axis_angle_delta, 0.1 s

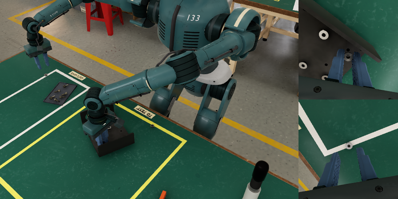R 354 -614 68, -1 0 -100, 98 -18 -1, 30. L 516 -47 48, 0 0 -100, 100 0 0, 15. Base. Camera 964 535 867, -59 -47 -65, -62 79 -1

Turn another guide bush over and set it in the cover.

right position: 0.0 0.0 -0.9; rotation: 0.23 -0.73 0.64 0.1
left position: 0.0 0.0 0.0; gripper: 0.0
base: 0.0 0.0 0.0
